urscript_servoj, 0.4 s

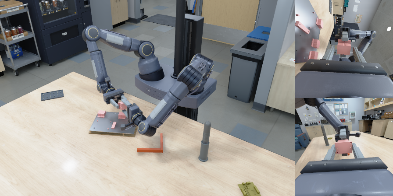R joints 28 56 11 115 84 62 4, 452 -51 182, 34 94 0, 94 -34 0, 52. L joints 11 69 12 81 51 80 129, 460 -30 181, -34 -94 1, 0 1 100, 60. Torso joints 534. Base. Camera 1331 799 1007, -66 -51 -54, -60 80 -2
servoj([0.4892, 0.9730, 0.1959, 2.0066, 1.4723, 1.0883, 0.0692]) # right
rq_move(134) # right
servoj([0.1904, 1.2055, 0.2010, 1.4051, 0.8891, 1.3998, 2.2579]) # left
rq_move(117) # left
set_torso([0.534])
set_base([0.000, 0.000, 0.0000])

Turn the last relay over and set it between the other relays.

rq_move(157) # right
servoj([0.1864, 1.2049, 0.2031, 1.4096, 0.8929, 1.3929, 2.2576]) # left
rq_move(210) # left
